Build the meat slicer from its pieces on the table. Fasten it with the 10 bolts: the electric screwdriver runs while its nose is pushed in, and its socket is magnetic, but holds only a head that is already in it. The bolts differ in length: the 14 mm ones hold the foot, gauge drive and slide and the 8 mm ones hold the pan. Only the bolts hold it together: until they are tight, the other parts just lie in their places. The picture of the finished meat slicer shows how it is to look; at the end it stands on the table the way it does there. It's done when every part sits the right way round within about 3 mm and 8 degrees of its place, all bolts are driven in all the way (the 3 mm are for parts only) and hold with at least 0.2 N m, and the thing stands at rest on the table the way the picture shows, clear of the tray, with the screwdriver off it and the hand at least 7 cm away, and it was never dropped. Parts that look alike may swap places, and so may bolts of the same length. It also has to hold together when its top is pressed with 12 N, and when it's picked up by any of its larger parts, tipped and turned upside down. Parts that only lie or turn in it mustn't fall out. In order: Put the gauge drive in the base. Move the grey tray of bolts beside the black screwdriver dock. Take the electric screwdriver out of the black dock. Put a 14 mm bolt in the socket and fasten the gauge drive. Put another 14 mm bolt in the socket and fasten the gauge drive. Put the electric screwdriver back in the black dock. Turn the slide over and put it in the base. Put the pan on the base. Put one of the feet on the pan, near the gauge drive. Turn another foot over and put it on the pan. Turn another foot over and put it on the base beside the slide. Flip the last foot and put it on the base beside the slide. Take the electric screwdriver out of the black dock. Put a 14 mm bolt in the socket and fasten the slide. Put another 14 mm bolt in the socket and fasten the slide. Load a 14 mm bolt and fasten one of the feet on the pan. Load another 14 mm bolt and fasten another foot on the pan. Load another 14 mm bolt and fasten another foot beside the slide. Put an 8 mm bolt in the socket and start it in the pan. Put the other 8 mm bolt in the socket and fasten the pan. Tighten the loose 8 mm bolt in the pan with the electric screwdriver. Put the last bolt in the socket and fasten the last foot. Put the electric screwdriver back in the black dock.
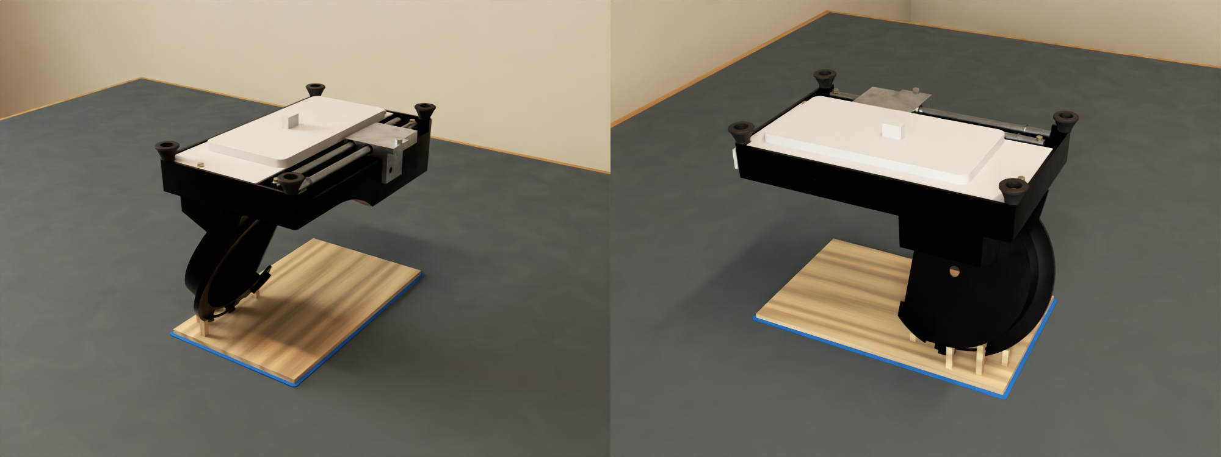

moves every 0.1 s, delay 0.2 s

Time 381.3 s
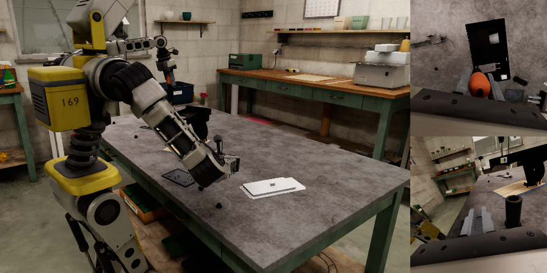C520 R488625538431513571572500570015e504593435 L460567630520597516562500422034e381524599

L500495500
L500488500
L500480501
L501475499e504487498
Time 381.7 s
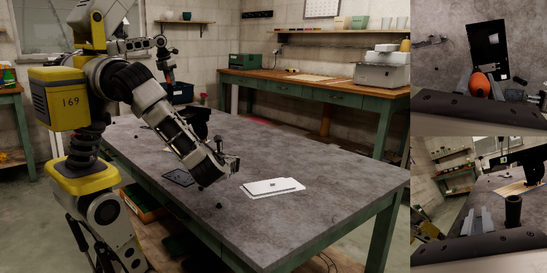C520 R488625538431513571572500570015e504593435 L460566630520597516562500422034e381524599

L501476497
L505478491
L510483484500499500500
L516487475
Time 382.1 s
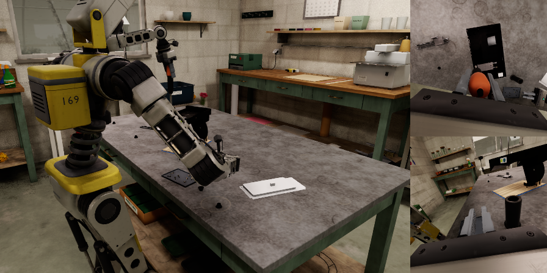C520 R488625538431513571572500570015e503592436 L460556630520597516562500422034e382520598

L521492467500499500500
L523496461500498500500e516491495
L524499459
L524502459500499500500
